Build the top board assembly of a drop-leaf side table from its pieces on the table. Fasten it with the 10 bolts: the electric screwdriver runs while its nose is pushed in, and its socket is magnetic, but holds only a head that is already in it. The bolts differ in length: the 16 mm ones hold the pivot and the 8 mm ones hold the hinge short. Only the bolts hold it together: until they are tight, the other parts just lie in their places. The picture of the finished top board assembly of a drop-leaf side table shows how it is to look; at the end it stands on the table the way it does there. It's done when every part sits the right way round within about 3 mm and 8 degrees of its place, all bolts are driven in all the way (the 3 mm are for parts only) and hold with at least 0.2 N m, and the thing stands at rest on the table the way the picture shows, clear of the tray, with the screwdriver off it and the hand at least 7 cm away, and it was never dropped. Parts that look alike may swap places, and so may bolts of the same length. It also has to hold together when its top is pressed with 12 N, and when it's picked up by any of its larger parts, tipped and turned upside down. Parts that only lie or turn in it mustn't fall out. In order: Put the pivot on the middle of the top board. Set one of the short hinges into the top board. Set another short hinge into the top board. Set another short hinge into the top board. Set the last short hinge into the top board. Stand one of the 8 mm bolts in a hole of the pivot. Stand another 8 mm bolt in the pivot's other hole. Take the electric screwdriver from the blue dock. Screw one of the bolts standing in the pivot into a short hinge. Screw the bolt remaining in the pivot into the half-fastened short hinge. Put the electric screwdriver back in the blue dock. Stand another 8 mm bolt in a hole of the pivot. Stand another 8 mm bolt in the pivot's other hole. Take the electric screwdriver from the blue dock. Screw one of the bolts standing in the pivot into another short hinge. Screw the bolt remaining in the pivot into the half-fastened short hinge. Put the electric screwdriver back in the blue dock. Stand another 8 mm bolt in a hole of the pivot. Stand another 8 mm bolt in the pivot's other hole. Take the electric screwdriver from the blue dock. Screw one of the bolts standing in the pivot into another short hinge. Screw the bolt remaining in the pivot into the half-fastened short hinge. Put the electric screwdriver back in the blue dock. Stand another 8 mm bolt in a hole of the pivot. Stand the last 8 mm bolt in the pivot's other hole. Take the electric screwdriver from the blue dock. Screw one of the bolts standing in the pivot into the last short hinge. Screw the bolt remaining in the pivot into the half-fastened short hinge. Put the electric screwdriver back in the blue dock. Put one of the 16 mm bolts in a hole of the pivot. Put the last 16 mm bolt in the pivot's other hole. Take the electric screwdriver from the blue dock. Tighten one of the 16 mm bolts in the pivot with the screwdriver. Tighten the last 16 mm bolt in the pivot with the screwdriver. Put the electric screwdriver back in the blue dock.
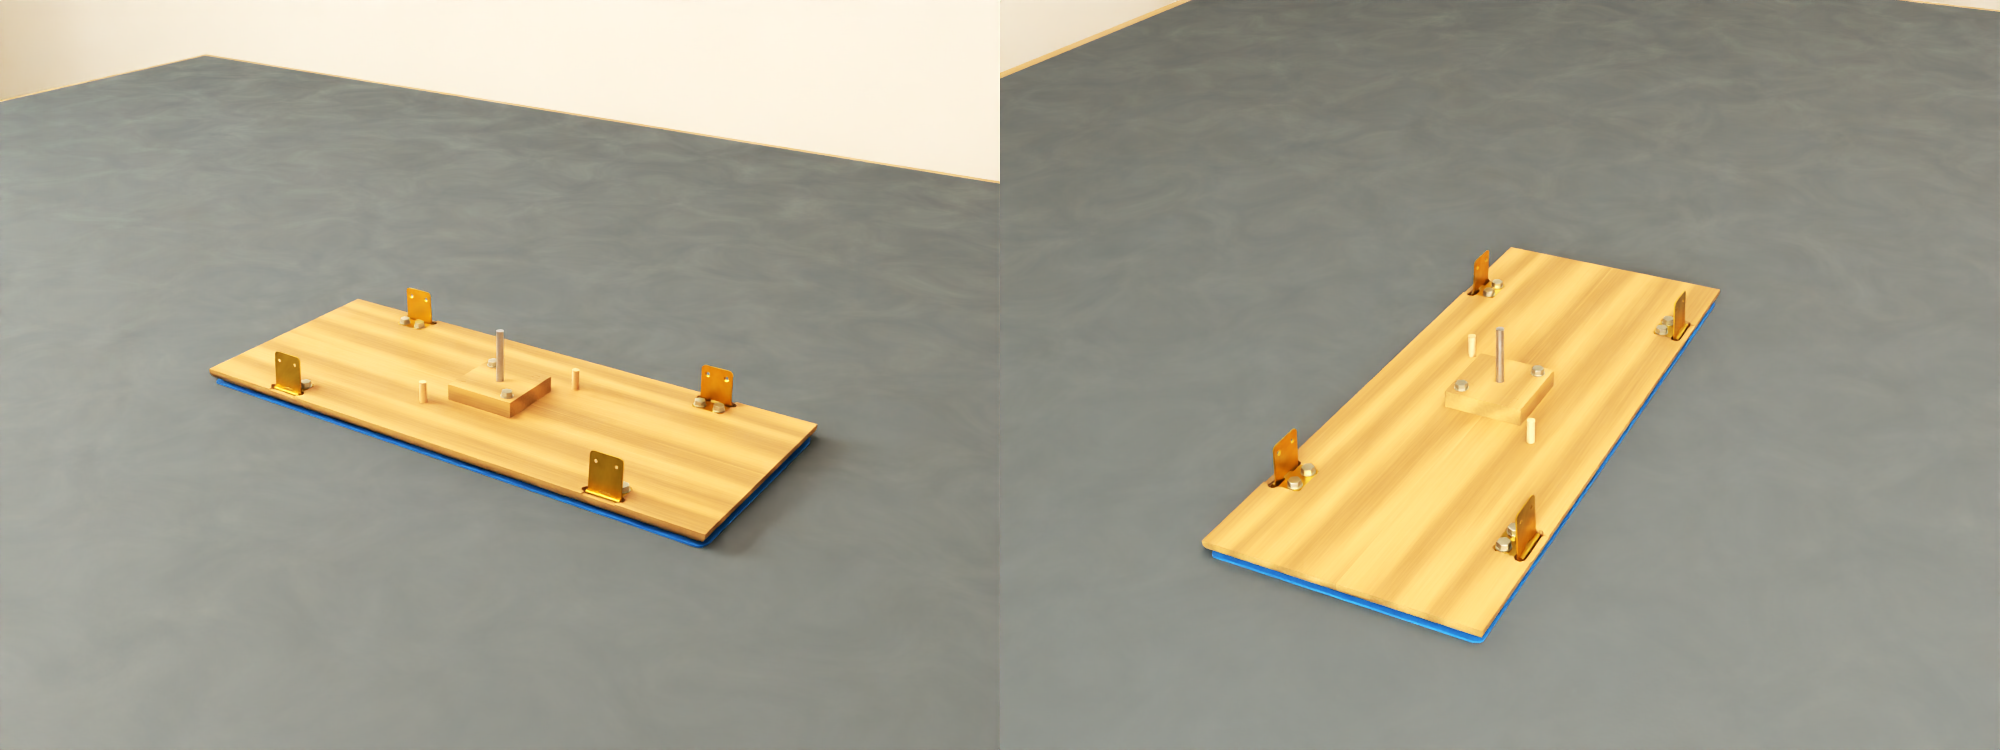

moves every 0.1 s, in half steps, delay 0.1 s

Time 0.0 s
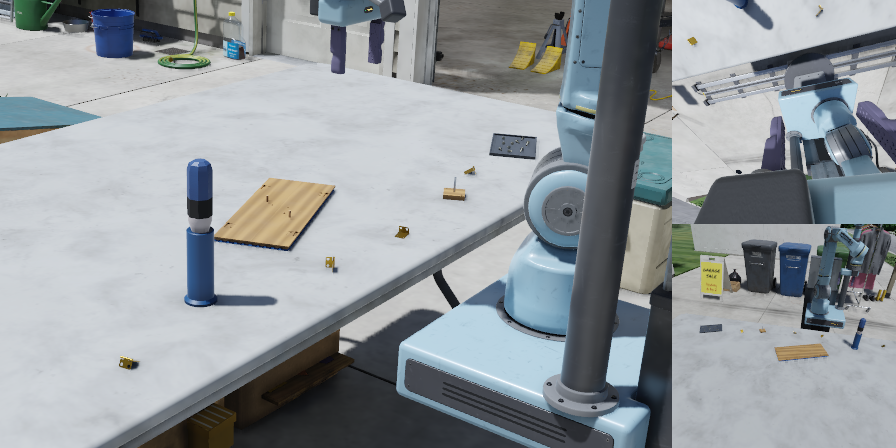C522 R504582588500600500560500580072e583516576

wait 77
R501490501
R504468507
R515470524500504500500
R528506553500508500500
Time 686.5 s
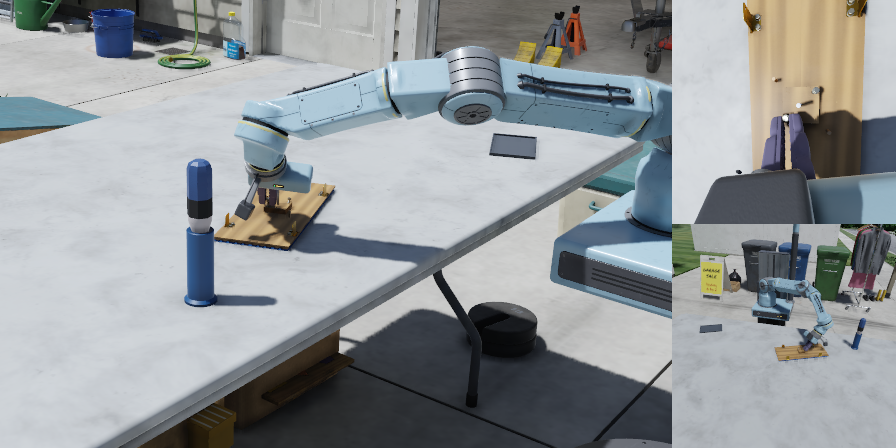C522 R475663682498582557599507492006e553598640

hold
hold
hold
Re500496506
hold
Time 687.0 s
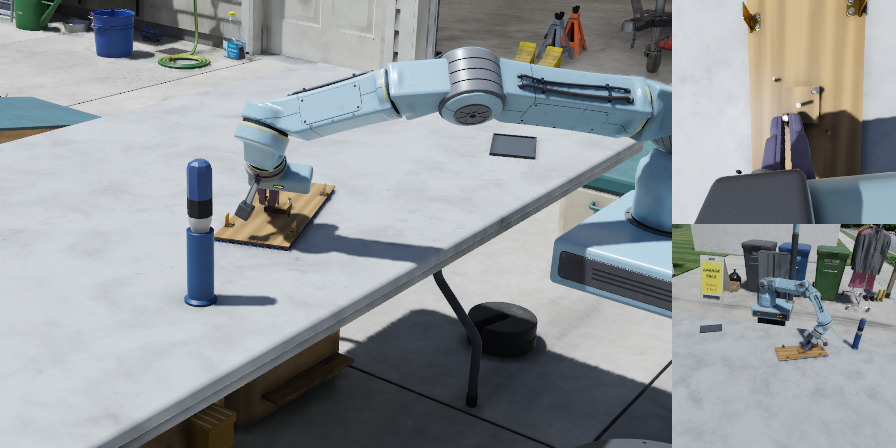C522 R475663682498582557599507492006e553598640

hold
R500504500
R500508500
R500510497
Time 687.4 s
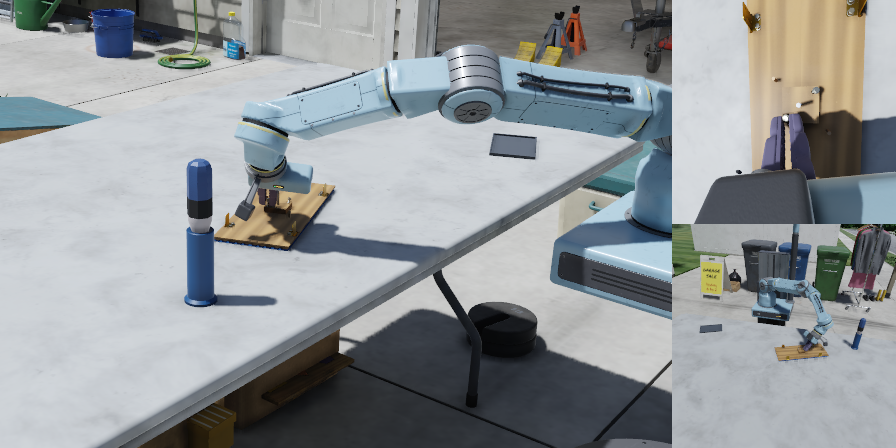C522 R475664682498582557599507492006e553598641

R500510497
R500500500
hold
hold
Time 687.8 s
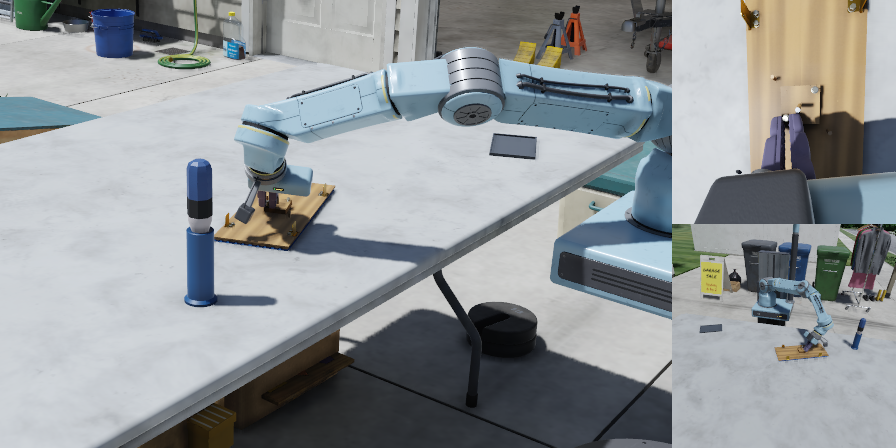C522 R475664682498582557599507492006e553599641

hold
hold
hold
hold
hold
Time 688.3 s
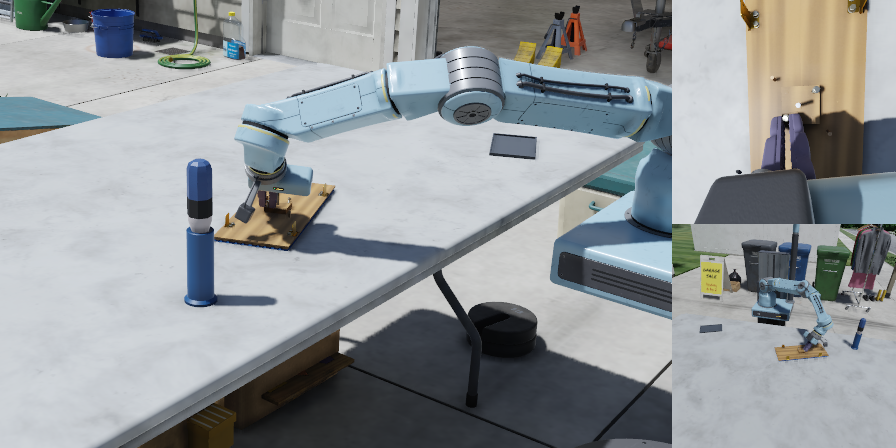C522 R475664682498582557599507492006e553598641

R500500500500500500514
R500500500500500500505
hold
hold
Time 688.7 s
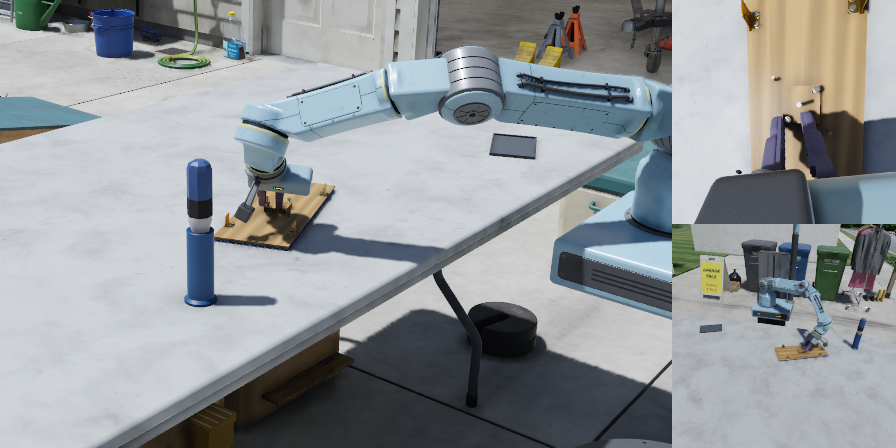C522 R475664682498582557599507492012e553598641

hold
R499502499
R497500500
R497496500
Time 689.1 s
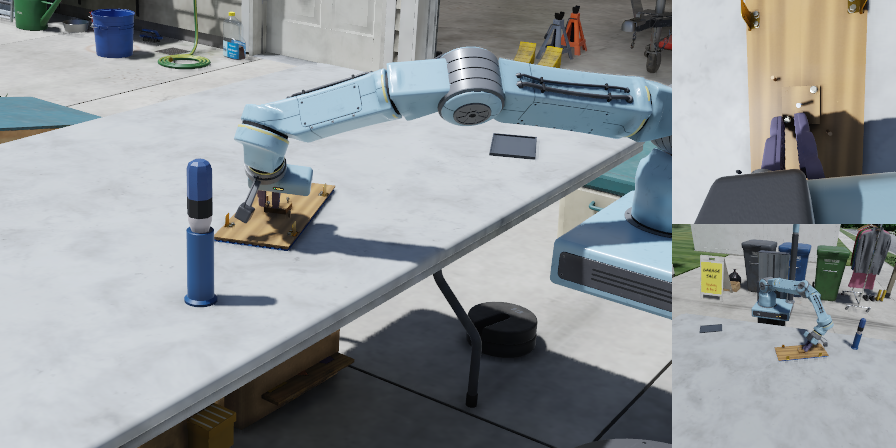C522 R475664682499582557599507492011e553599641

R499492501
R499482501
R499476501
R499474501
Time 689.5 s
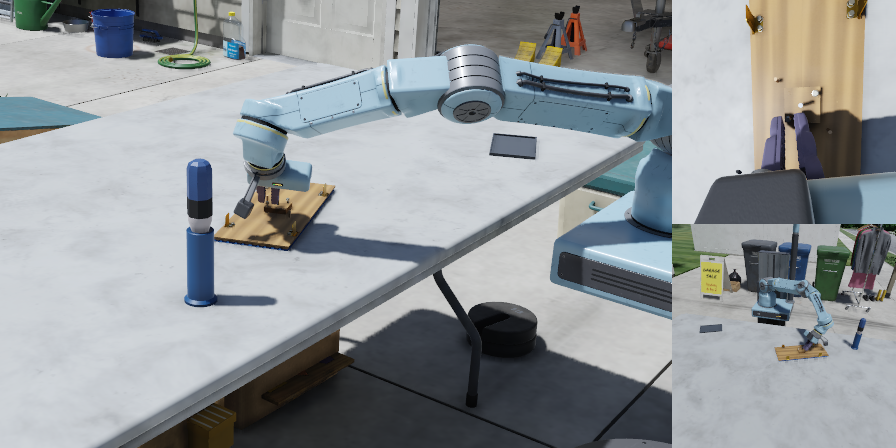C522 R475661682498582557599507492011e553598641

R500478500
R500486500
hold
hold
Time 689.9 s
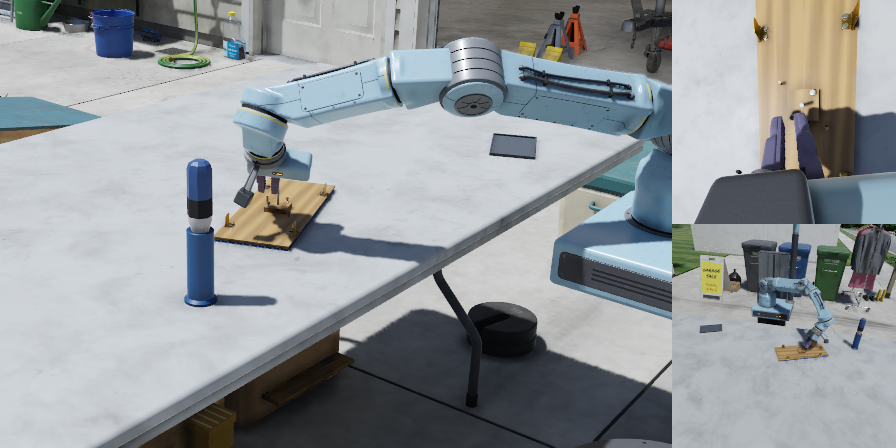C522 R475658682498582557599507492011e554595641

hold
hold
hold
hold
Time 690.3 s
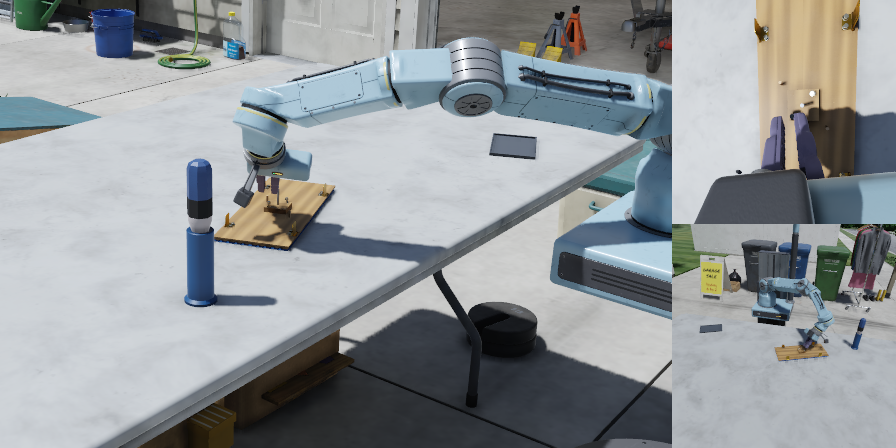C522 R475658682498582557599507492011e554595641

hold
hold
hold
hold
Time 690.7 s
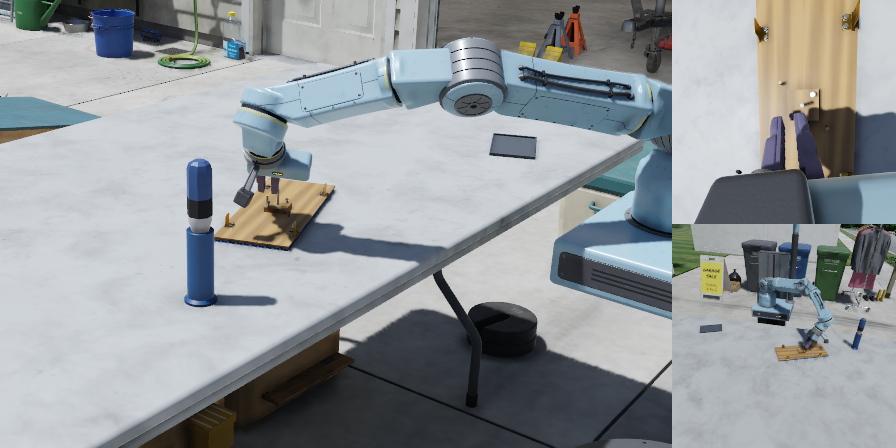C522 R475658682498582557599507492011e554595641

hold
hold
hold
hold
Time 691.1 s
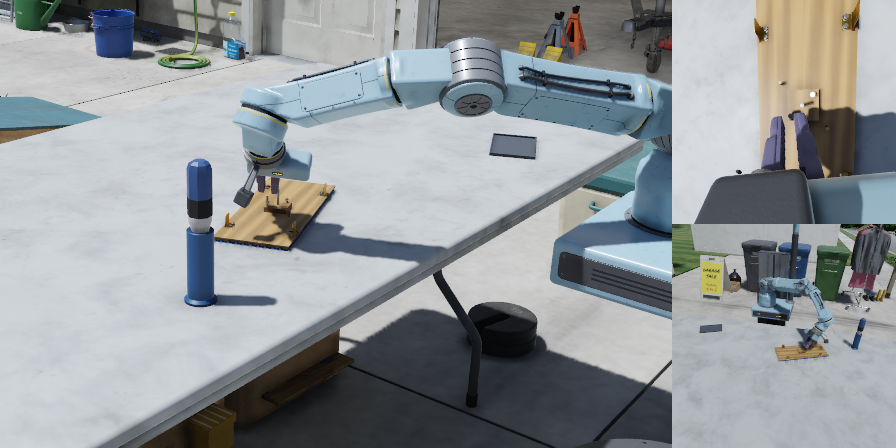C522 R475658682498582557599507492011e554595641

hold
hold
hold
hold
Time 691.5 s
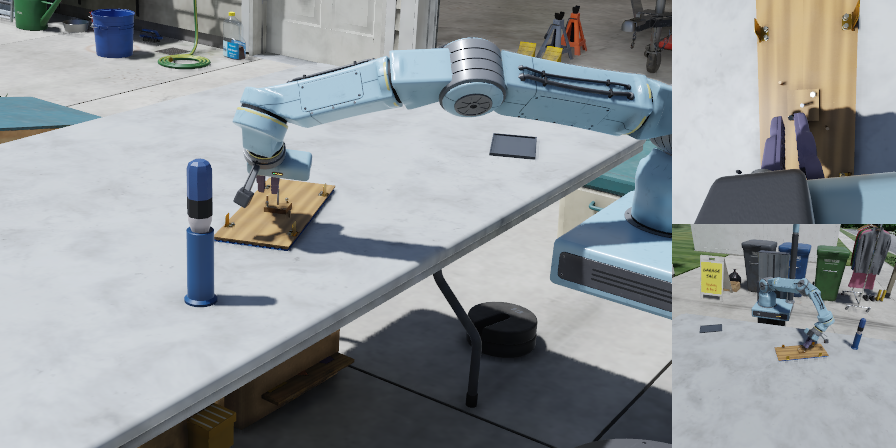C522 R475658682498582557599507492011e554595641

hold
hold
hold
hold
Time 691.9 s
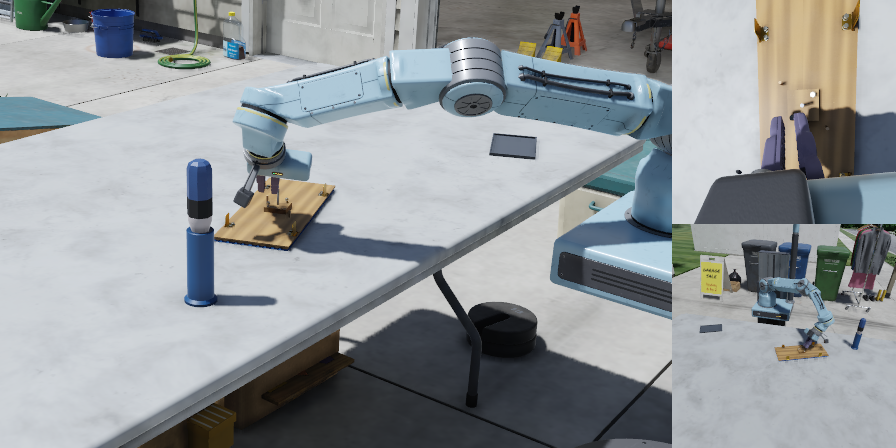C522 R475658682498582557599507492011e554595641

hold
hold
hold
hold
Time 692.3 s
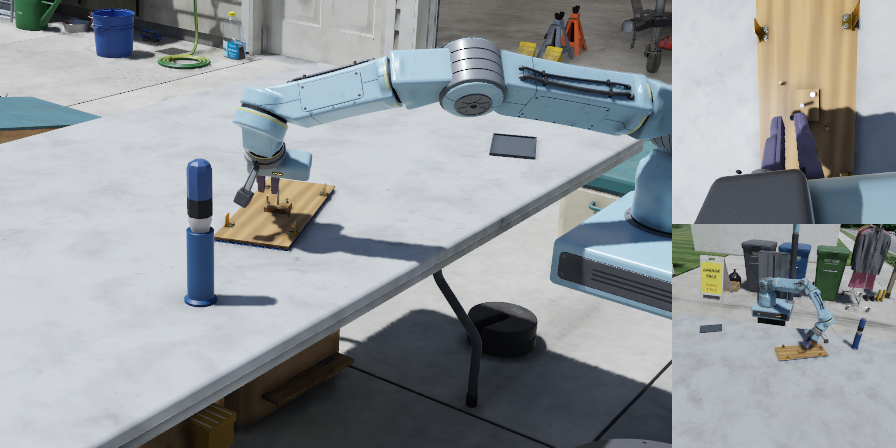C522 R475658682498582557599507492011e554595641

hold
hold
hold
hold
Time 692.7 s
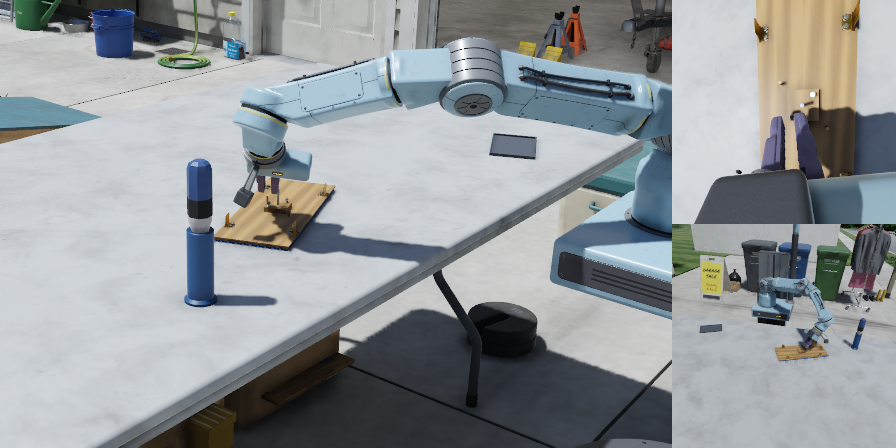C522 R475658682498582557599507492011e554595641

hold
hold
hold
hold
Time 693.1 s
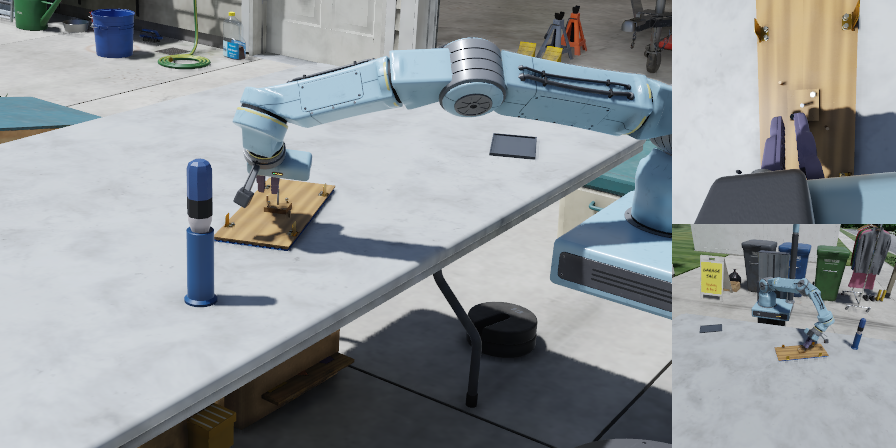C522 R475658682498582557599507492011e554595641

hold
hold
hold
hold
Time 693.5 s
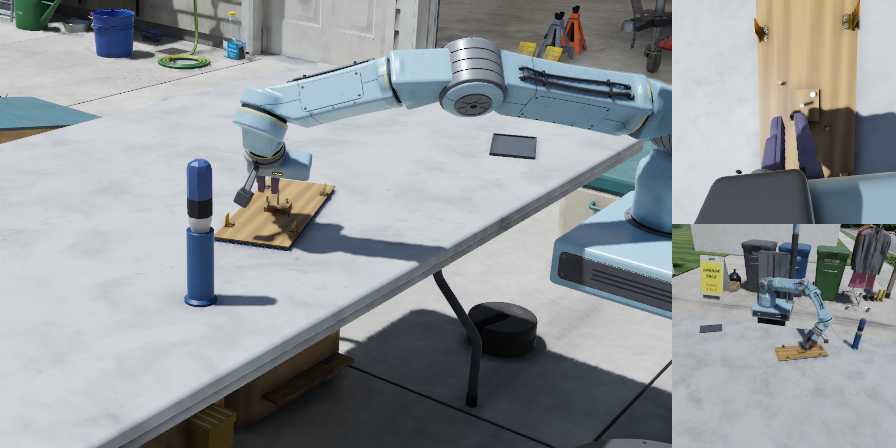C522 R475658682498582557599507492011e554595641

R500498500
R501486499
R501472499
R500468500
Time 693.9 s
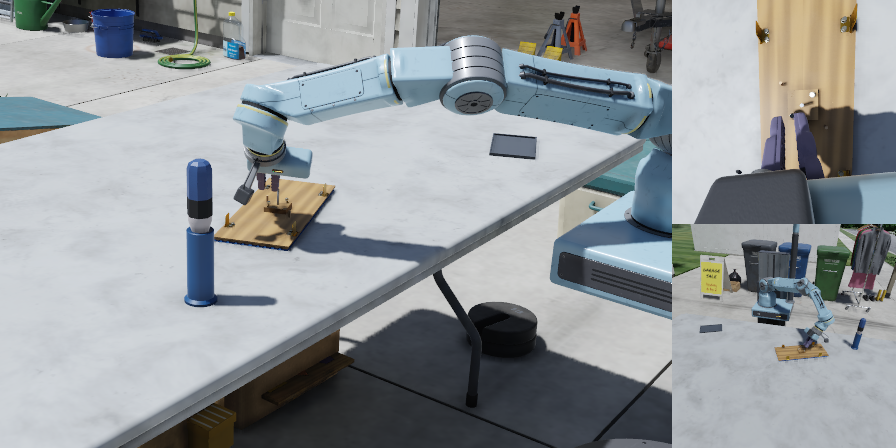C522 R475656682498582557599507492011e554594641

R500476500
R500486500
hold
hold
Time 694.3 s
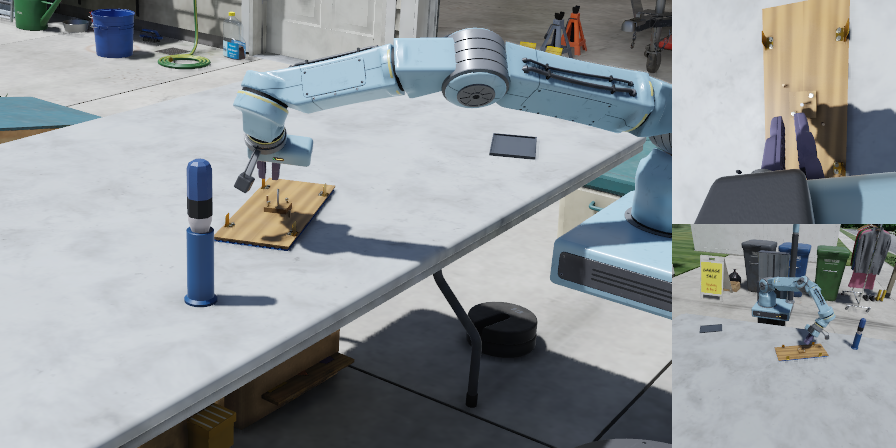C522 R475651682498582557599507492011e554592641

R500500500
hold
hold
R500498500
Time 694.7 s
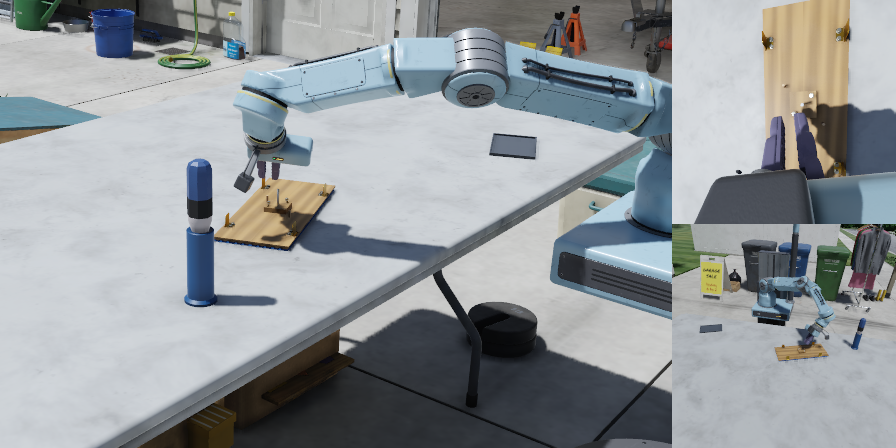C522 R475651682498582557599507492011e554592641

R500488500
R500474500e500474500
R500460500e499458499
R500450500e499446499
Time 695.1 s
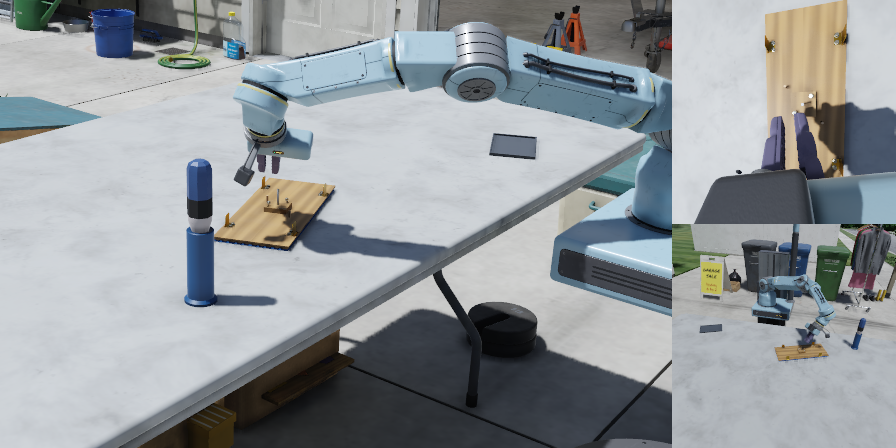C522 R475647682498582557599507492011e555589641

R500446500e499442499
R500438500e499434499
R500436500e497432497
R499436499e496432496
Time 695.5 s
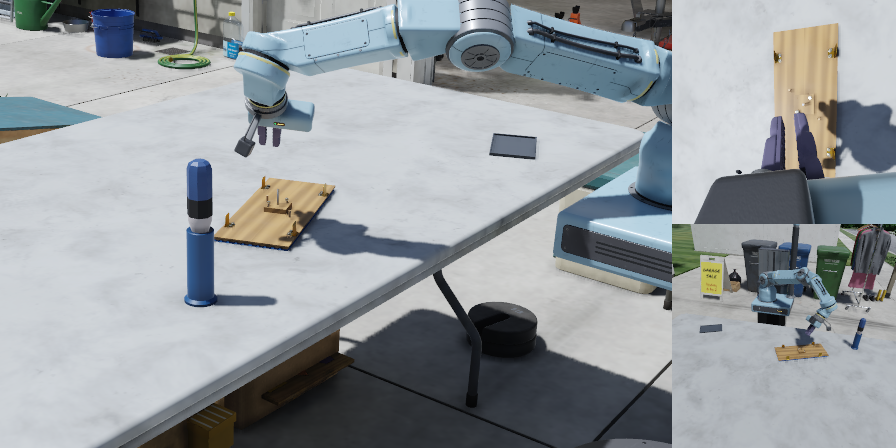C522 R475634681498582557599508492011e555578642

R499444501e495436494
R499458501e493446493
R497468500e492456491
R499482499e492472491
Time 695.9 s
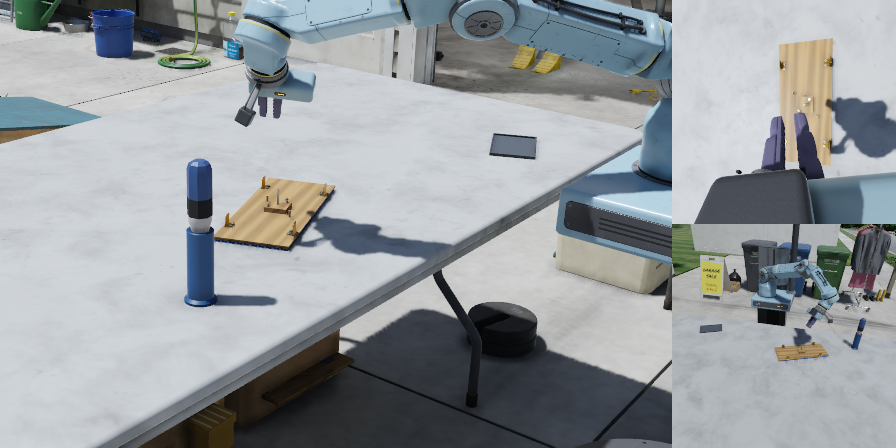C522 R475622682498582557599508492011e555564642

hold
hold
hold
hold
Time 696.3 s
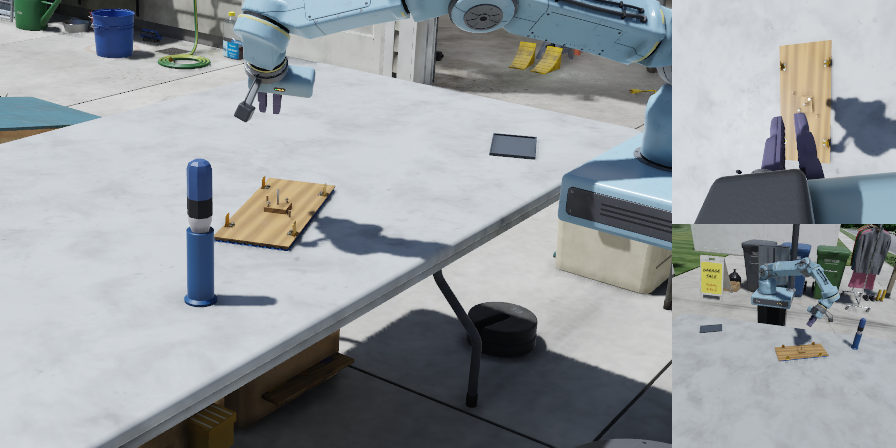C522 R475622682498582557599507492011e555563642

hold
hold
B500503500
B500511500
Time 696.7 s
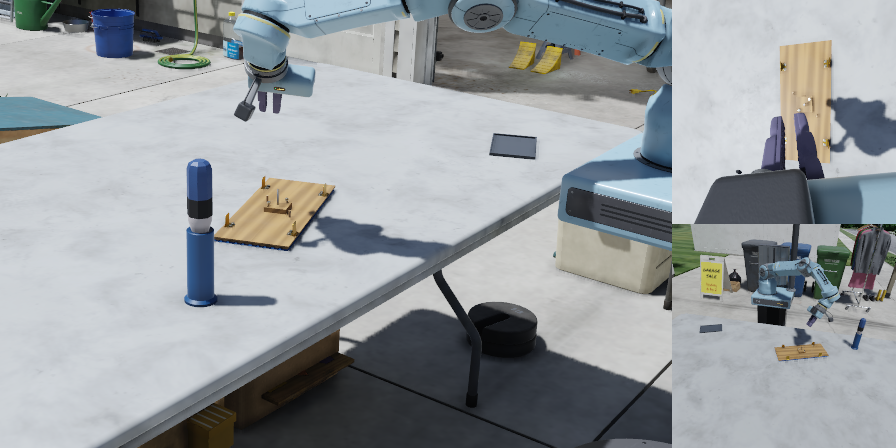C522 R475621681498582557599508492011e555563641

B500523500
B500536500
B500546500
B500554500
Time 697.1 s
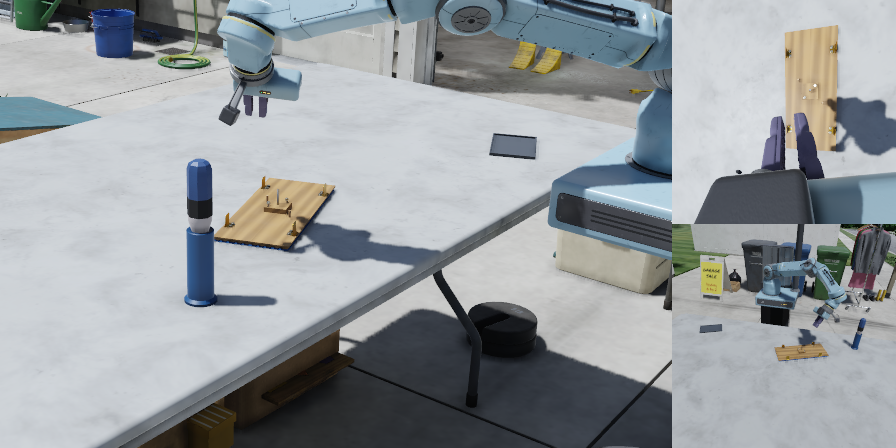C522 R468621672498582557599508492011e549563634

B500559500
B500562500
B500561500
B500560500
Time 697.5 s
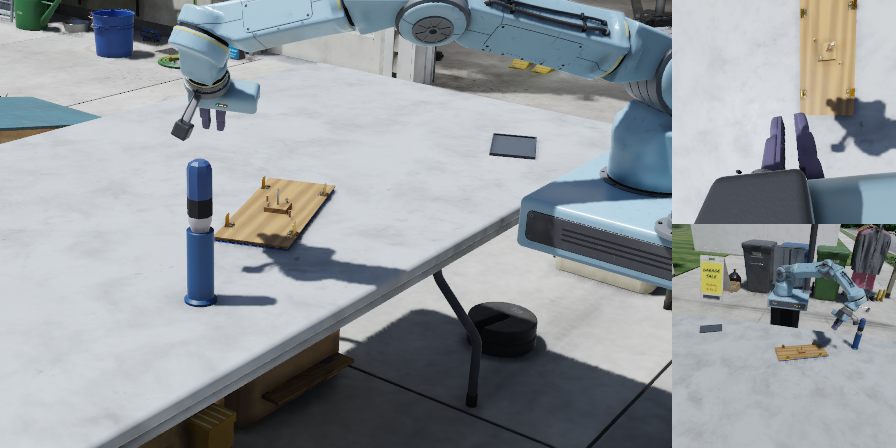C522 R450621649498582557599508492011e530563609

B500555500
B500546500
B499537500
B499527500
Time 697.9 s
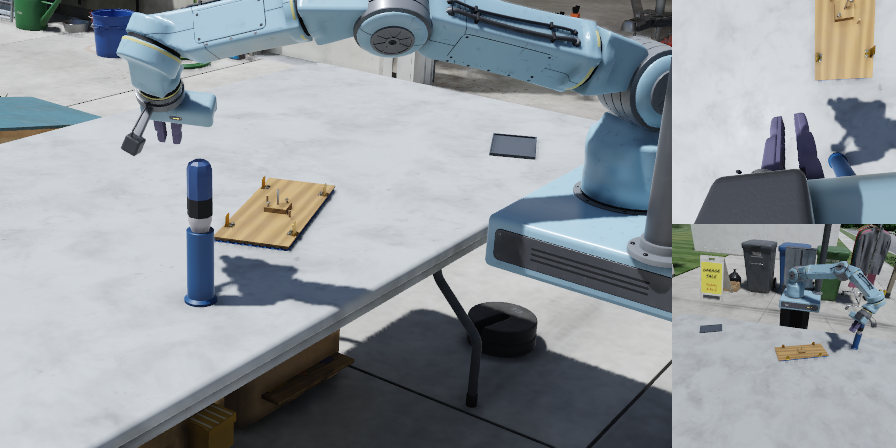C522 R438622632498582557599507492011e518563592

B501515500
hold
hold
hold
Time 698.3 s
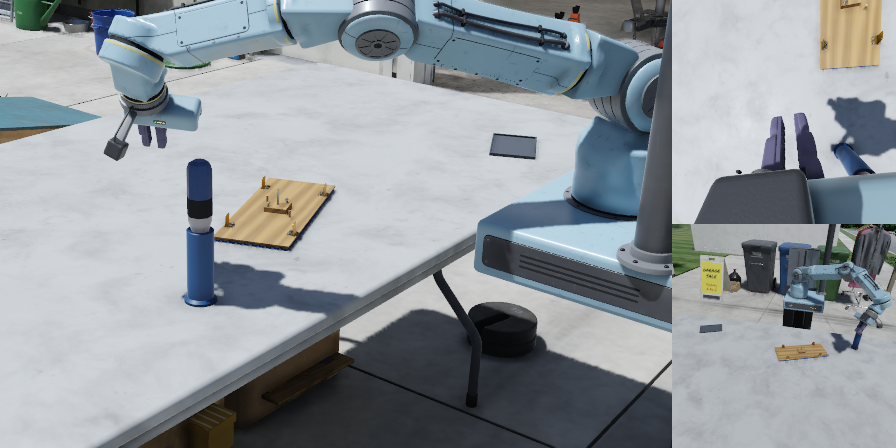C522 R435621629498582557599508492011e515563589

hold
hold
hold
hold
hold
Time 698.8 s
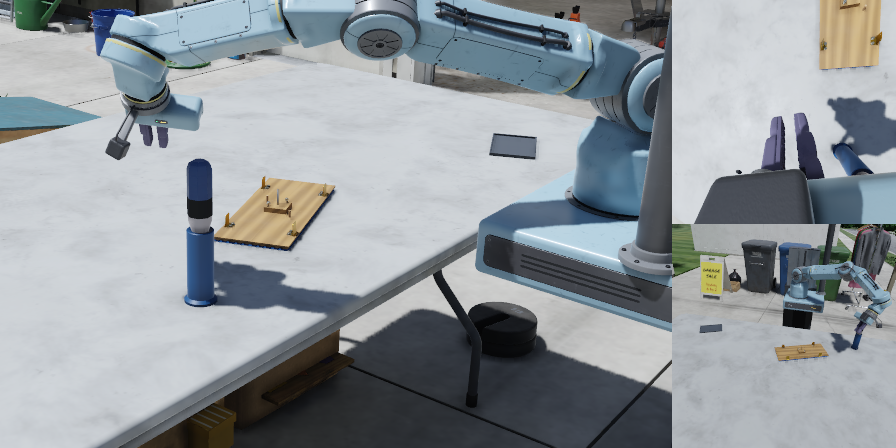C522 R435621629498582557599508492011e515563589

hold
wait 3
R503498492497498500500
R512494475490494501500
R520484457482490501500
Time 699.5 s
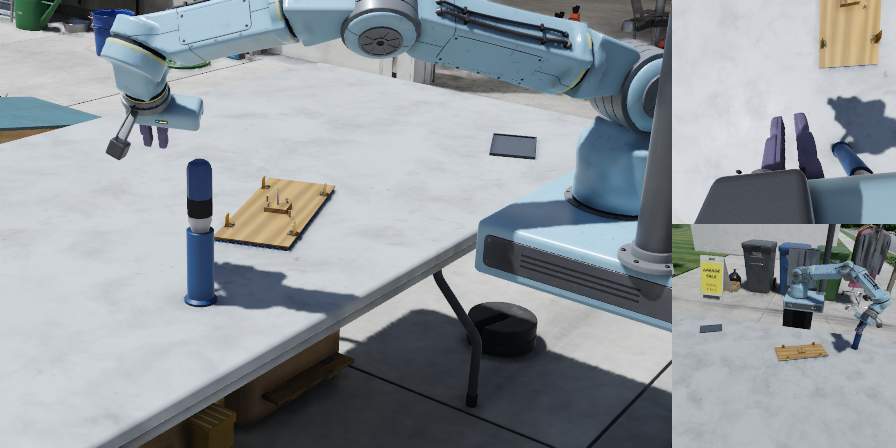C522 R436621628498583556599507493011e515562589

R523474445472486499500
R523472443468480498500
R524474444463478496500
R523476443462478495539
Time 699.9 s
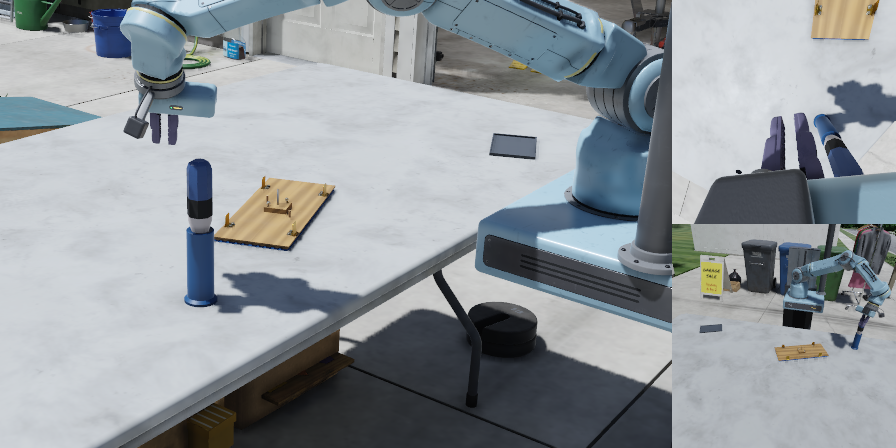C522 R442616614492594532600506506011e523544588

R521476447462478492500
R524474447463478490500
R523472448465478489500
R521472447466480488500
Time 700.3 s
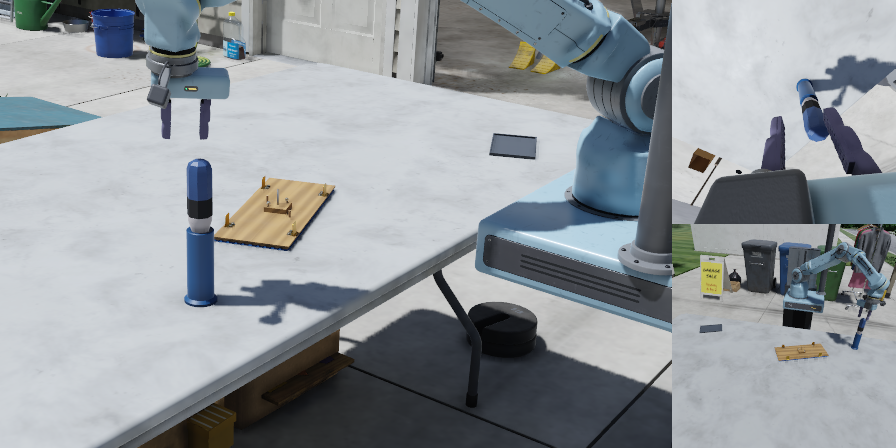C522 R446611604495600508598503520047e526536593

R520476448471482489500
R520484454475484491500
R515502464480488491500
R508516476487492493500
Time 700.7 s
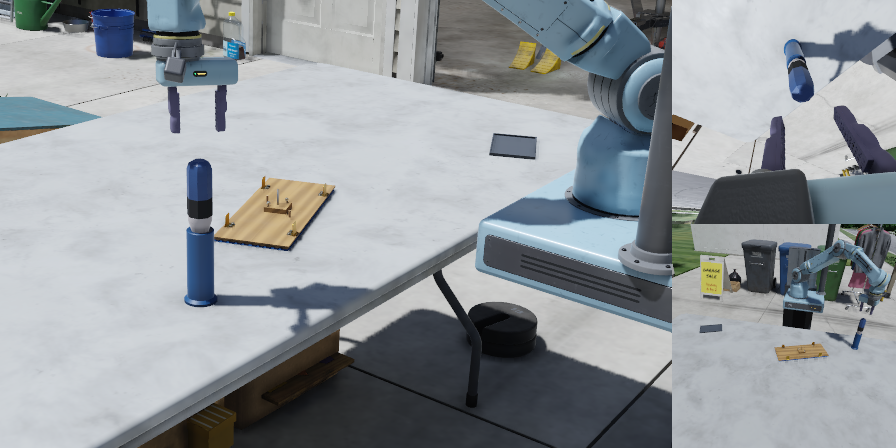C522 R451606594503599488595501532050e527532598

R506524486
R504520496
R501512501
hold
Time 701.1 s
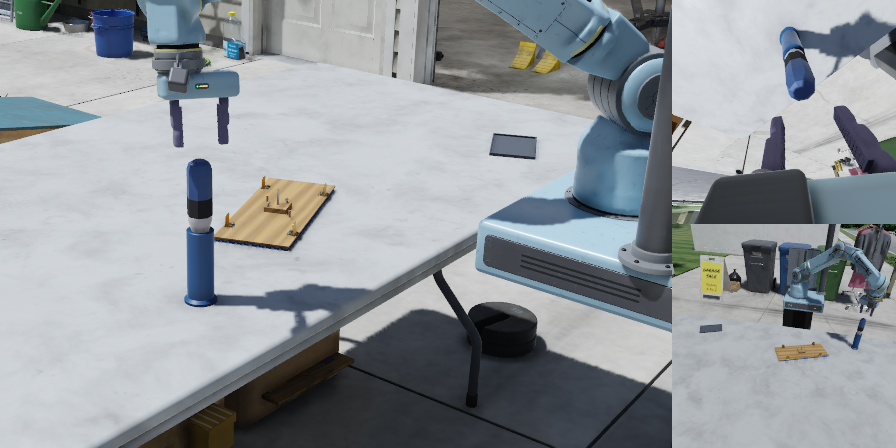C522 R452611591506599484594500534050e526534599

hold
hold
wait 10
R503516506500498500500
R504534513
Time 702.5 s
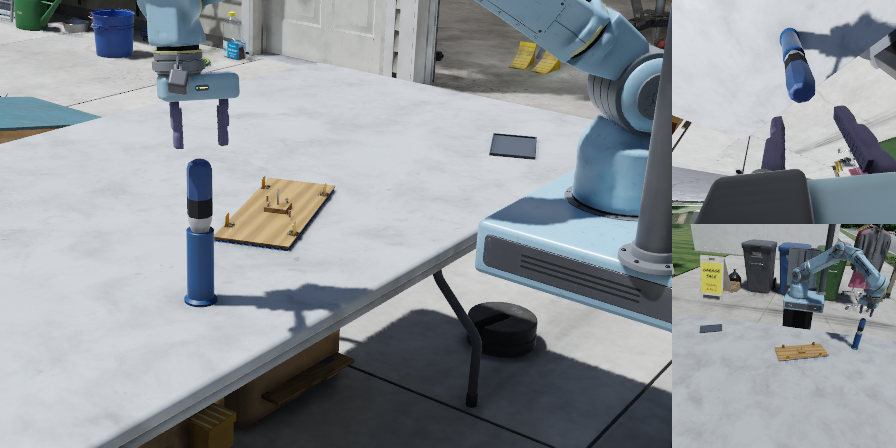C522 R452611591506599484594500534050e526534599

R504550510500498500500
R503556503
R501556499500498500500
R499546501
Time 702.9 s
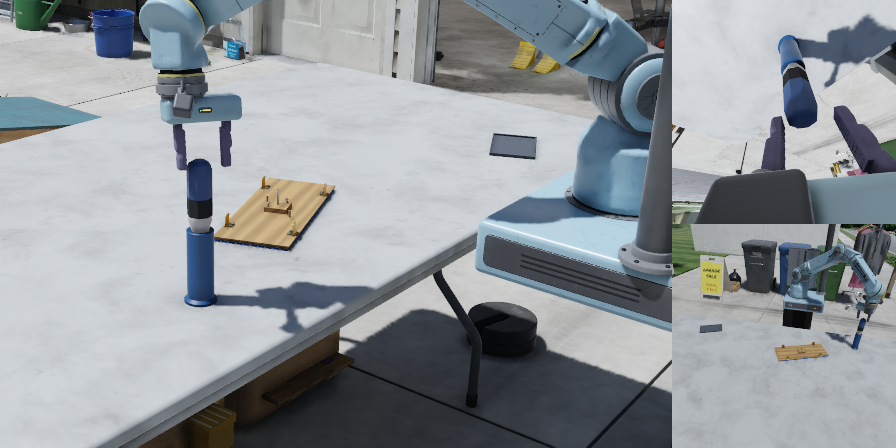C522 R453621593506599484593500536050e524537600

R500540503
R501532501
R501516501
hold
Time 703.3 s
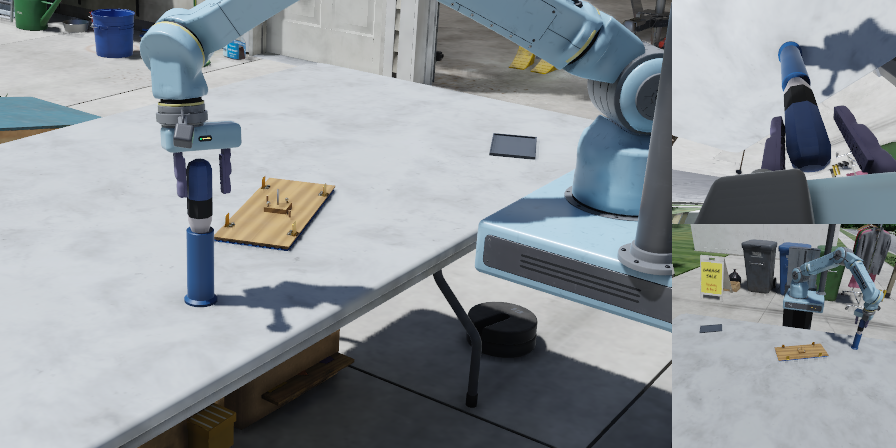C522 R452630593506599484593500536050e521541600

R500500500
hold
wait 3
R500500500500500500460
R503500500500500500460
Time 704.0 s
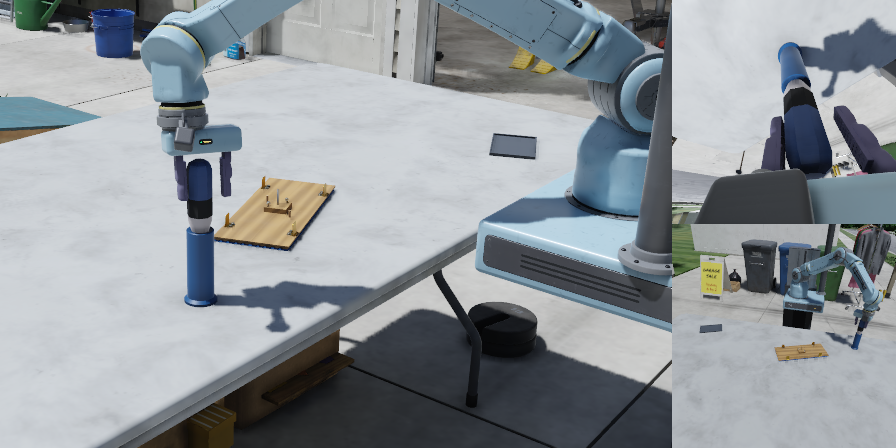C522 R453630593506599484593500536050e521541600

R503500500500500500460
R500500500500500500466
hold
hold
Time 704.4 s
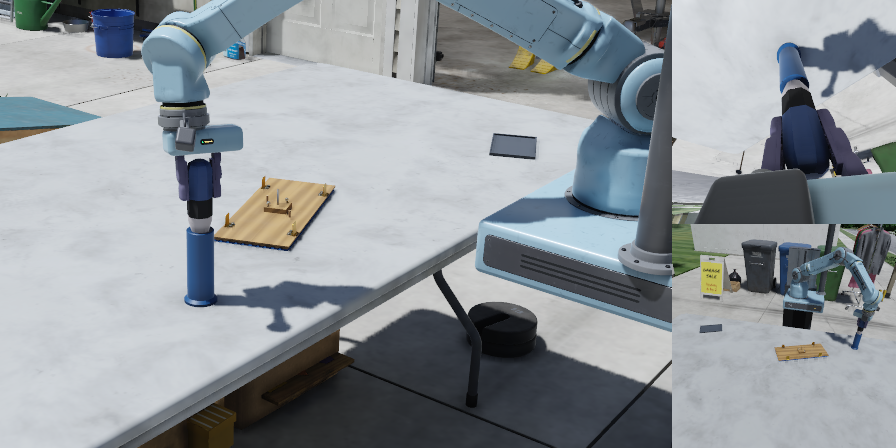C522 R453630594506599484593500536033e522541600

hold
hold
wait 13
R499480499
R500454497
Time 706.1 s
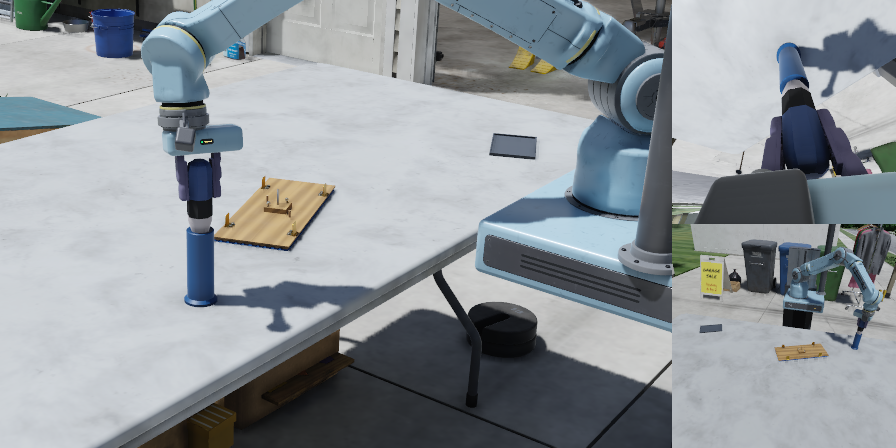C522 R453630594507599484593499536033e521541600

R500420500
R500400503
R497394503
R499396501
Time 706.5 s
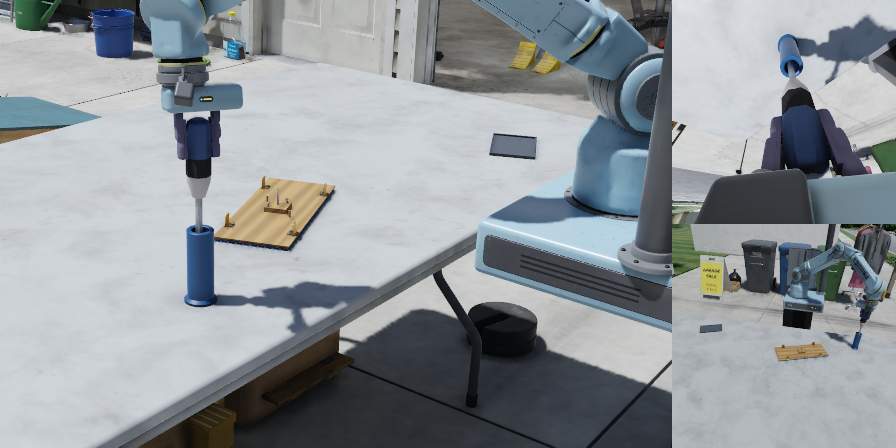C522 R453610594506599484593500536033e527532601

R504422524500502500500
R513452557500506500500
R517484585499508499500
R518508598499508499500
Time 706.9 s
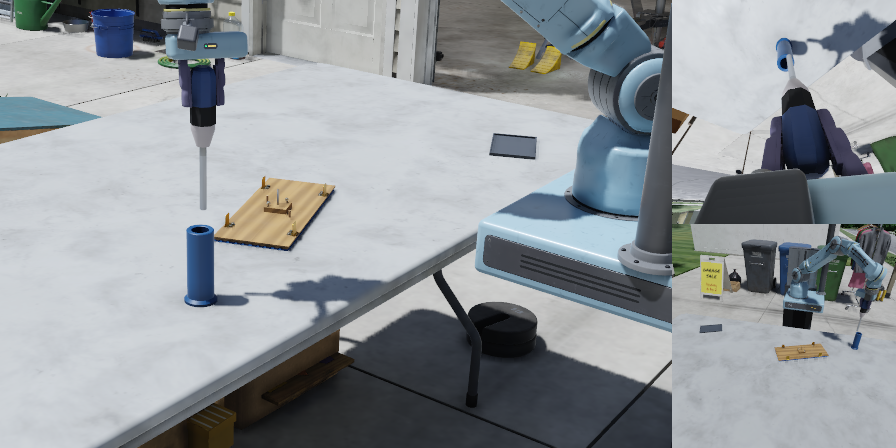C522 R455598605506599484594500533033e530527606

R518518601500510500500
R520520602500512500500
R523518597500510500500
R524518595501510499500
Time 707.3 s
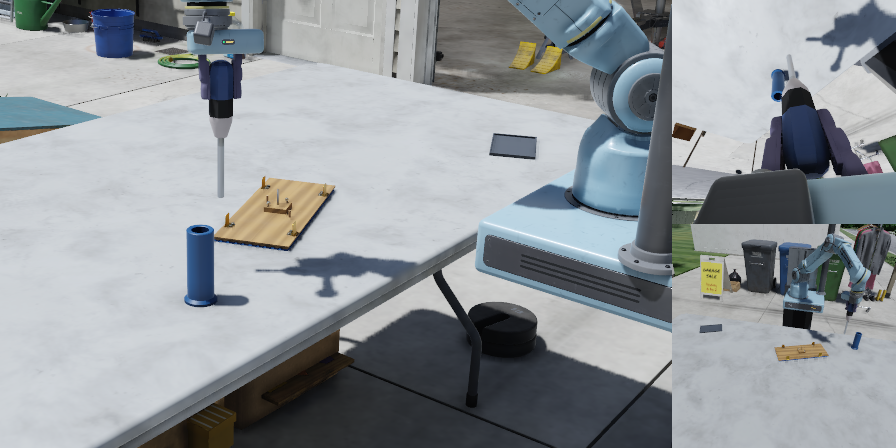C522 R458602624504598483596500526033e531525614

R524518593501512499500
R523518591500512500500
R524520595500512500500
R526518597500512500500e500508541
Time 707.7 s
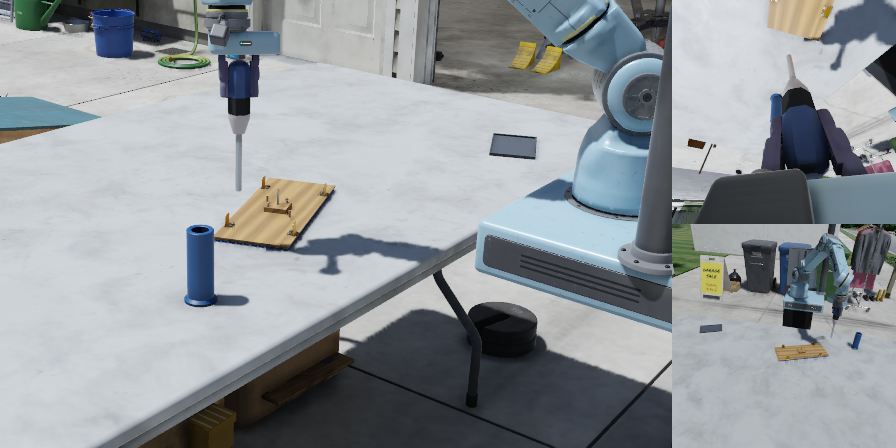C522 R463607644503598483598500518033e532525624

R526520594501512499500
R526522591501510499500
R524520587500508500500
R520518580500508500500
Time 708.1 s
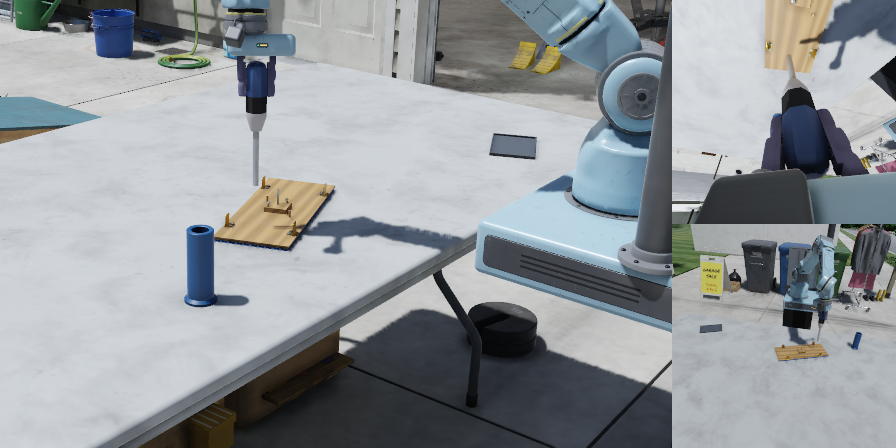C522 R469612667502598483600500509033e531528636

R516514570
R514510558500504500500
R512510541
R508512526
